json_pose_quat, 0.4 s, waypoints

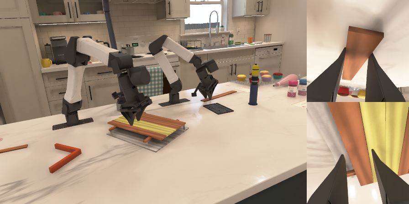R 380 -71 76, 13 22 -97, -44 89 14, 40. L 140 493 14, -8 52 -85, -99 -16 0, 34. Camera 1169 -317 412, -88 38 -30, 41 91 -7
{"right": {"position": [0.380, -0.071, 0.076], "rotation": [0.089, -0.222, 0.967, 0.091], "gripper": 0.040}, "left": {"position": [0.140, 0.493, 0.014], "rotation": [0.179, -0.731, 0.625, 0.209], "gripper": 0.034}}

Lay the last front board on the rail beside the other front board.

{"right": {"position": [0.369, -0.066, 0.083], "rotation": [0.105, -0.241, 0.962, 0.076]}, "left": {"position": [0.140, 0.493, 0.021], "rotation": [0.176, -0.728, 0.630, 0.205], "gripper": 0.025}}
